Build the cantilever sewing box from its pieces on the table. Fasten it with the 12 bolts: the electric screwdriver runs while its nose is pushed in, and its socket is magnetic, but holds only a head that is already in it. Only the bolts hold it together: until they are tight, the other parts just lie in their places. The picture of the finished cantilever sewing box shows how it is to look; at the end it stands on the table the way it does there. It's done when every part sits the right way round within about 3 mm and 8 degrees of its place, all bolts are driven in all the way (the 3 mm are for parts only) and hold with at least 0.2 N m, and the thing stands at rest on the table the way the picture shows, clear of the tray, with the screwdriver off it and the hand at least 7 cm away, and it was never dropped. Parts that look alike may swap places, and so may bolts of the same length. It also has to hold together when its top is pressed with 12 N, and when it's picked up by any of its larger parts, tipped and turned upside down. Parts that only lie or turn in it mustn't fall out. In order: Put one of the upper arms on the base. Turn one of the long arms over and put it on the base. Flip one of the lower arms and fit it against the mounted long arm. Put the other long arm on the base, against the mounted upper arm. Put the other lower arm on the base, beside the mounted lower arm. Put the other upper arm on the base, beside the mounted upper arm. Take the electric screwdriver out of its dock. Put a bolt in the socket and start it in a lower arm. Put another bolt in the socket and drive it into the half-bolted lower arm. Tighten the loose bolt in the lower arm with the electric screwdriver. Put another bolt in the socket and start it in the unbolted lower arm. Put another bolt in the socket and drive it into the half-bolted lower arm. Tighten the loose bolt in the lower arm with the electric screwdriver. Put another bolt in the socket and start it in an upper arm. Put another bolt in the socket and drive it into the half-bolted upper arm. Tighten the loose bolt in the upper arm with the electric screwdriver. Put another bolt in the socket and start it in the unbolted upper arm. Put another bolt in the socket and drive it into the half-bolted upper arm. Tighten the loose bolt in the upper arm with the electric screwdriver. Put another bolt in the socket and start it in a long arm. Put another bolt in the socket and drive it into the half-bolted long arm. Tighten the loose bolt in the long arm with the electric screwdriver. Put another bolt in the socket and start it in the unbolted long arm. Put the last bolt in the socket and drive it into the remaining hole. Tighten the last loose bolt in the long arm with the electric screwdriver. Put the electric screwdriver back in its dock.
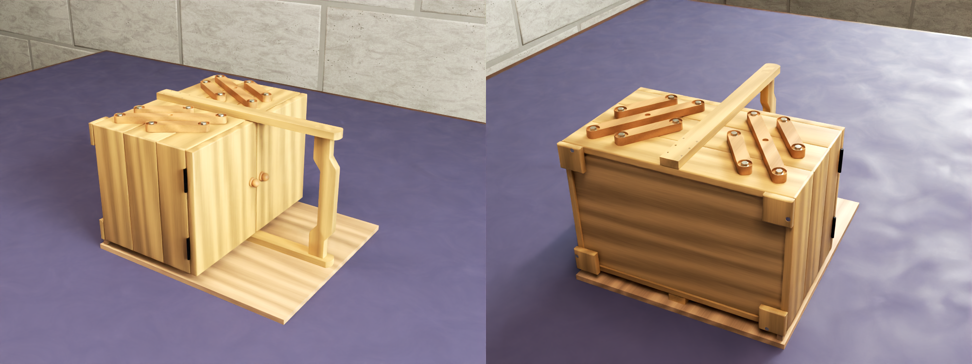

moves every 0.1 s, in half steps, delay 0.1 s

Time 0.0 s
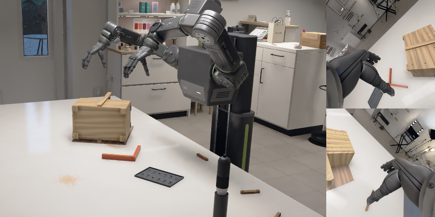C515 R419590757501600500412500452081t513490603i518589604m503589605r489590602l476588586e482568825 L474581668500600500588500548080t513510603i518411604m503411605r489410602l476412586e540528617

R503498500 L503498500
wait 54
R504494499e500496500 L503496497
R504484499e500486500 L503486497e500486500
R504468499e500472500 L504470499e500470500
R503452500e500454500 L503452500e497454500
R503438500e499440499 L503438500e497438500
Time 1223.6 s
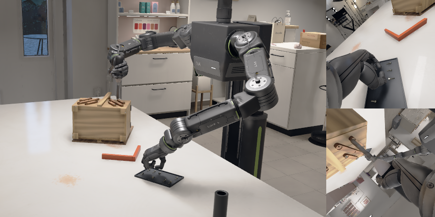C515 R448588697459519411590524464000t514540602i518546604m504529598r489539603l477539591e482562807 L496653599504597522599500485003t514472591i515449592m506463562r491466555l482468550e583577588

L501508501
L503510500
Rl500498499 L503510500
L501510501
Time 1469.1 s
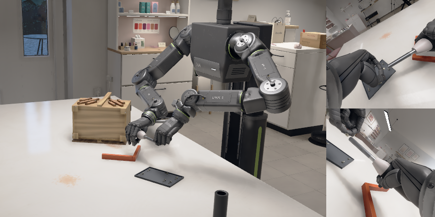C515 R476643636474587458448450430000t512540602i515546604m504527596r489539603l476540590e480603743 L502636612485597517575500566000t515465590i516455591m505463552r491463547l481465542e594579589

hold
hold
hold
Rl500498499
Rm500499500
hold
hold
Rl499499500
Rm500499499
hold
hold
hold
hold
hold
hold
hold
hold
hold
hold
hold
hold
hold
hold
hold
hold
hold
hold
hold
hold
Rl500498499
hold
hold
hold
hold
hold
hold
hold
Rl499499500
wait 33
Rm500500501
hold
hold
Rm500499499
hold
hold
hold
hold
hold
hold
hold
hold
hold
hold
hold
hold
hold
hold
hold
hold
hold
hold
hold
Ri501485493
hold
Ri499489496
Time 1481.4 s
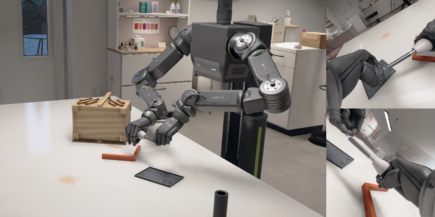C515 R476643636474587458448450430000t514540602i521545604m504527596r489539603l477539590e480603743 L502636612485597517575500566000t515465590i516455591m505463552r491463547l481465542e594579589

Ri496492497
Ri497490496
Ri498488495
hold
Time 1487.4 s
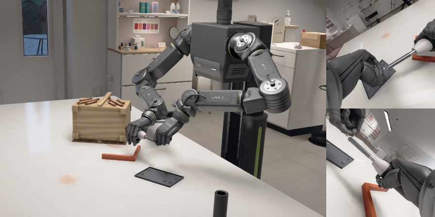C515 R476643636474587458448450430000t514540601i520545603m505527597r489539603l476540591e480603743 L502636612485597517575500566000t515465590i516455591m505463552r491463547l481465542e594579589

Ri497493498l501497499
Ri499487494m500500499
Ri498488494m501498498
hold
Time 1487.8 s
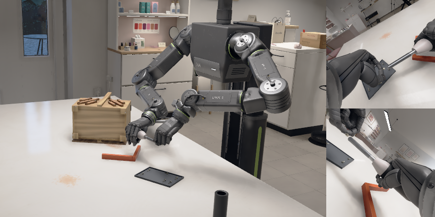C515 R476643636474587458448450430000t513540601i518546604m505528597r489539603l476540591e480603743 L502636612485597517575500566000t515465590i516455591m505463552r491463547l481465542e594579589

Ri499488495m500499500
Rm500500501
hold
Ri498489496m500499499l501498499
Rl502498499
Rt501515493
Ri498487495
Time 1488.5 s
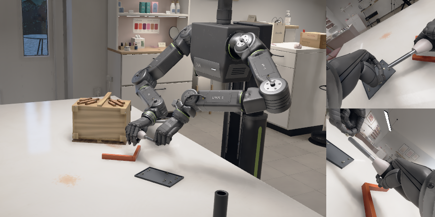C515 R476643636474587458448450430000t513540601i518547604m505528597r489539603l477539590e480603743 L502636612485597517575500566000t515465590i516455591m505463552r491463547l481465542e594579589

hold
Ri499486494
Ri500485493
Rl501499500
Ri499487494
Ri498489495
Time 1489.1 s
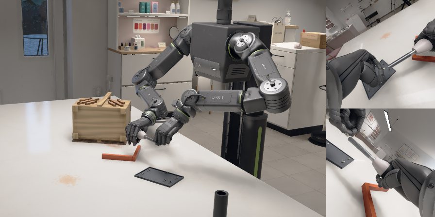C515 R476643636474587458448450430000t513540601i519545604m505527597r489539603l476540591e480603743 L502636612485597517575500566000t515465590i516455591m505463552r491463547l481465542e594579589

Ri498489496l502498499
hold
Ri499487494
hold
Ri498487494
hold
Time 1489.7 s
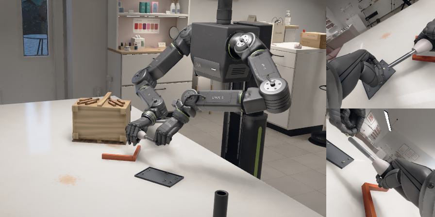C515 R476643636474587458448450430000t513540601i518546604m505527597r489539603l477539590e480603743 L502636612485597517575500566000t515465590i516455591m505463552r491463547l481465542e594579589

hold
Ri501485494
R504496499t502516493i501485493
R509494495i499487495
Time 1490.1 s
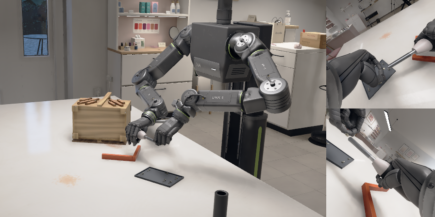C515 R476643635474587458448450430000t514540601i523544603m505527597r489539603l477539590e480603742 L502636612485597517575500566000t515465590i516455591m505463552r491463547l481465542e594579589

R510494493i495495498m500499499
R509494495l501498499
R509494495i496490496
R507496496t501515494i497487494
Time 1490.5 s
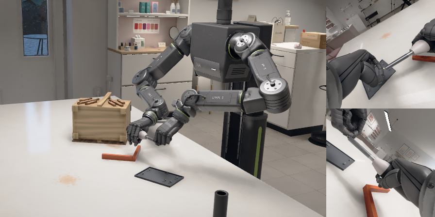C515 R478643634474587458448450430000t514541601i519547604m505527596r489539603l477539590e480603741 L502636612485597517575500566000t515465590i516455591m505463552r491463547l481465542e594579589

R507496496i498486494
R507498496i499485494e500496489
R509498495l501499500
R509498495t501516493i498487495
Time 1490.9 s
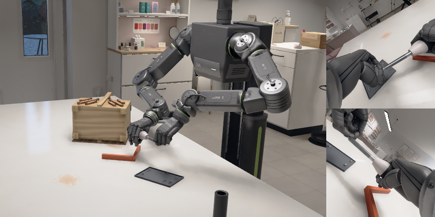C515 R478643633474587458448450430000t514540602i520546604m505527596r489539603l477539590e481603740 L502636612485598517575500566000t513465590i516455591m505463552r491463547l481465542e595578589

R509496495i497488495l502499500
R509496495t501516493 Lt505484488
Ri500485493
hold
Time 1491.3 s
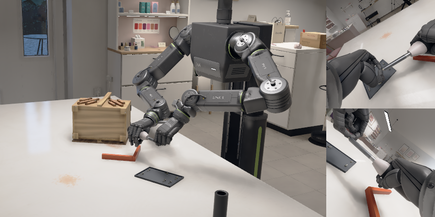C515 R479643632474587457448450430000t513540601i519546604m505527596r489539603l476539591e481603739 L502636612485598517575500566000t513465590i516455591m505463552r491463547l481465542e595578589

R506496500i498488495
Ri495492497l503497499
R503496503 Lt505484489
Rt502516493i498488495
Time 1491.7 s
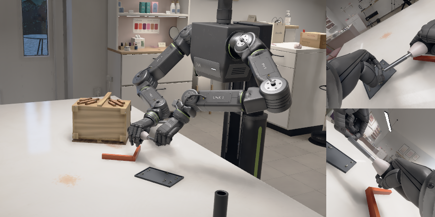C515 R479643632474587457449450430000t513540601i519546604m505527596r489539603l477540591e481603739 L502636612485598517575500566000t513465589i516455592m505463552r491463547l481465542e595578589

R501496501
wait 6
Rl504497498
Lt506484489
R506496500
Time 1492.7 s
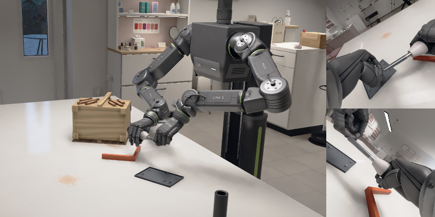C515 R479643632474587457449450430000t514540601i521545604m505527596r489539603l478539590e481603740 L502636612485598517575500566000t513465589i516455592m505463552r491463547l481465542e595578589

R509496497t502516493i496487494l502499499
R510496496
R511496495
Rl501500500
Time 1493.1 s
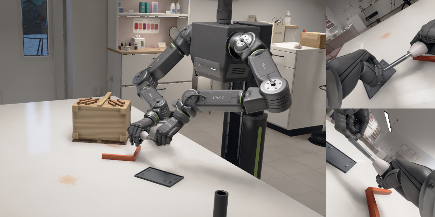C515 R479643632474587457449450430000t513540601i516546604m505527596r489539603l478539590e481603739 L502636612485598517575500566000t514465589i516455592m505463552r491463547l481465542e595578589

Rt504516493
R506498497t504517493l501500500
R504498499l500499500
hold
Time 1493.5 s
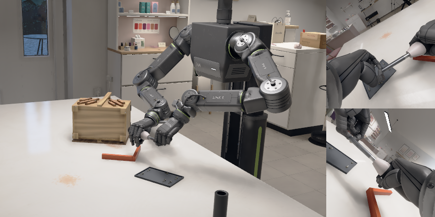C515 R480643632474587457449450430000t513539602i516546604m505527596r489539603l477540590e481603739 L502636612485598517575500566000t513464589i516455592m505463552r491463547l481465542e595578589

Lt505484490
hold
Rl502498499 Li504517486
hold
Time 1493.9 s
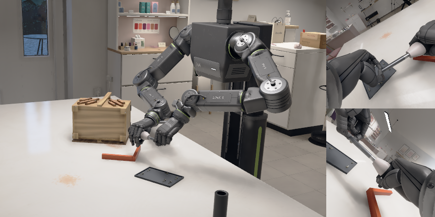C515 R480643632474587457449450430000t513539602i516546604m505527596r489539603l476539590e481603739 L502636612485598517575500566000t513464590i516454592m505463552r491463547l481465542e595578589

R506496497
R507496496l501499500 Lt506485490
hold
hold
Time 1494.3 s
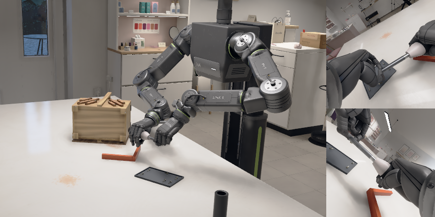C515 R480643631474587457449450430000t513539602i516546604m505527596r489539603l476540591e482603738 L502636612485598517575500566000t513464590i516455592m505463552r491463547l481465542e595578589

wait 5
Rt503517492
R503498500
R501498504l502498499
R498498507
R495496510 Li504517485
R495496510t503516493
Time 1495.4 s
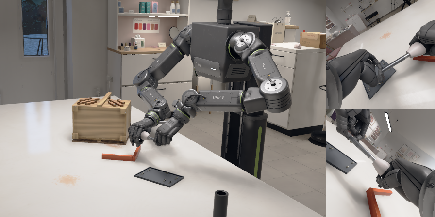C515 R480643632474587457449450430000t513540601i516546604m505527596r489539603l476539590e481603739 L502636612485597517575500566000t513464590i516455592m505463552r491463547l481465542e595578589

hold
Ri501485493
Rl501499500 Lt506485490
hold
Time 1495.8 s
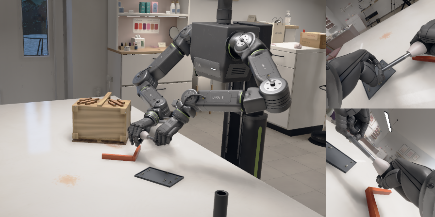C515 R479643632474587457449450430000t513539602i514546604m505527596r489539603l476539590e481603739 L502636612485597517575500566000t514464590i516455592m505463552r491463547l481465542e594579589

Rt503517492m500500501l500499500
hold
hold
Rm500499499
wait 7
Rt502517492
hold
Rl500498499
hold
hold
hold
Rl499499500 Lt505485491
Ri502484493
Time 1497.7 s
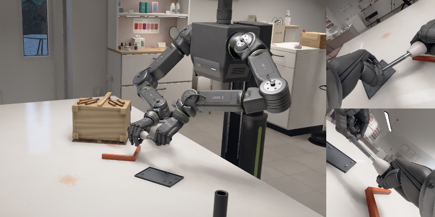C515 R479643632474587457449450430000t513539602i514546604m505527597r489539603l476540590e481603740 L502636612485597517575500566000t515465590i516455592m505463552r491463547l481465542e594579589

hold
Rt502516493i501485493
Ri499488495
Rl500498499
hold
Ri497489495
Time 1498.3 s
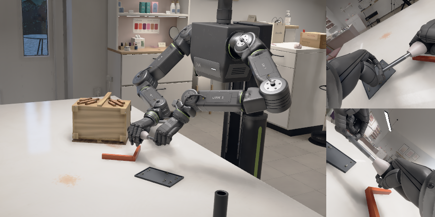C515 R479643632474587458448450430000t514540601i520545604m505527597r489539603l476540590e481603739 L502636612485597517575500566000t515465590i516455592m505463552r491463547l481465542e594579589

Li504517485
Ri498488495l500498500
Ri500486494
hold
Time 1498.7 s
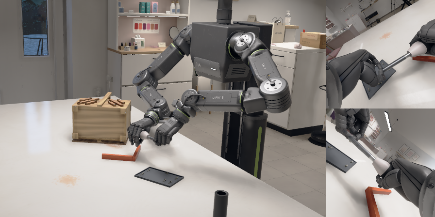C515 R479643633474587458449450430000t514540601i520546604m505527597r489539603l476540591e481603740 L502636612485597517575500566000t515465590i516455592m505463552r491463547l481465542e594579589

Ri497488495
Ri495492496l501497499
Ri495491496
Ri498488495
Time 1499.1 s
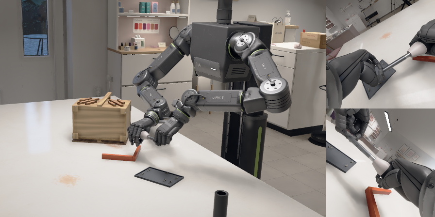C515 R479643633474587458449450430000t513540601i518546604m505527597r489539603l476540591e481603740 L502636612485597517575500566000t515465590i516455592m505463552r491463547l481465542e594578589

Ri499487494
Rt502516493i499486494
R501496504i498487494
R498496507i498488495l502498499
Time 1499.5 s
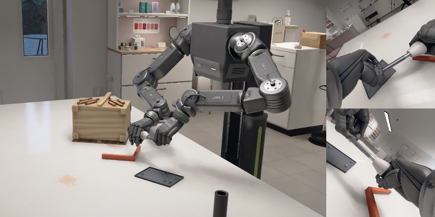C515 R479643633474587458449450430000t513540601i518546604m505527597r489539603l476540591e481603740 L502636612485597517575500566000t515465590i516455592m505463552r491463547l481465542e594578589

R495496510i499487494
R494496511
R491496514
R490498515
